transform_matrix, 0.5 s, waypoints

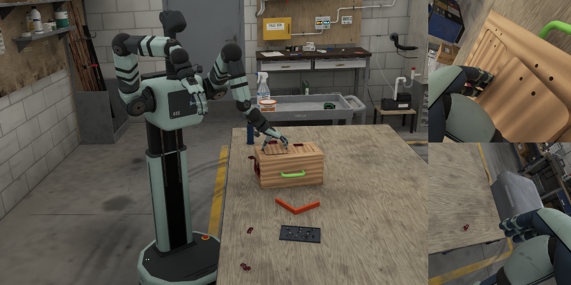R 530 -141 473, 0 0 -100, 100 0 0, 81, tips 13 -10 103, 18 89 104, 3 89 105, -11 90 102. L 395 322 164, -14 8 -99, -47 -88 -1, 81, tips 12 13 101, 18 -95 101, 4 -96 100, -11 -95 100. Base. Camera 1851 -869 892, -81 48 -34, 53 85 -5
right matrix: 0.001 1.000 -0.001 0.530 1.000 -0.001 0.000 -0.141 0.000 -0.001 -1.000 0.473; gripper: 0.081; thumb: 0.013 -0.010 0.103; index: 0.018 0.089 0.104; middle: 0.003 0.089 0.105; ring: -0.011 0.090 0.102
left matrix: 0.871 -0.471 -0.143 0.395 -0.463 -0.882 0.084 0.322 -0.166 -0.007 -0.986 0.164; gripper: 0.081; thumb: 0.012 0.013 0.101; index: 0.018 -0.095 0.101; middle: 0.004 -0.096 0.100; ring: -0.011 -0.095 0.100
base: 0.000 0.000 0.000

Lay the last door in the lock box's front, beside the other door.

left matrix: 0.870 -0.471 -0.144 0.395 -0.464 -0.882 0.083 0.322 -0.166 -0.005 -0.986 0.161; thumb: 0.013 0.000 0.104; index: 0.017 -0.084 0.103; middle: 0.003 -0.096 0.100; ring: -0.010 -0.089 0.102
